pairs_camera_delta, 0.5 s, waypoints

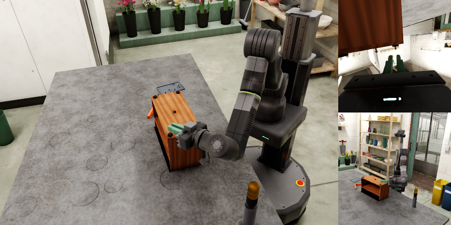R 13 54 1023, -69 -24 69, -71 45 -55, 10. Base. Camera 867, -8 -81 -59

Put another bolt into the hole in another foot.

position x=-9 y=-120 z=+111 rotation rx=-5.5 ry=+23.6 rz=-17.0 | base forward=+0 left=+0 turn_left=+0.0
